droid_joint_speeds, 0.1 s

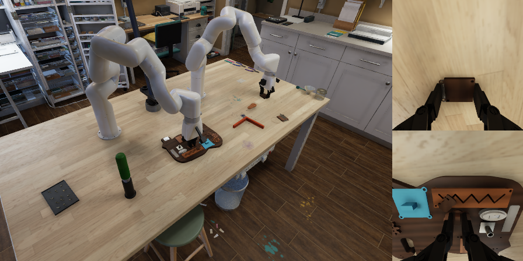R joints 31 18 4 128 -2 34 43, 450 -58 42, 0 0 -100, -11 -99 0, 15. L joints -25 25 -24 125 18 33 16, 380 697 24, 0 0 -100, 98 -22 0, 55. Camera 1099 -630 826, -57 53 -63, 66 75 2

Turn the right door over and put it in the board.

[0.00, 0.00, 0.00, 0.00, 0.00, 0.00, 0.00, 0.83, 0.12, -0.35, -0.11, 0.08, -0.15, 0.20, 0.18, 0.50]
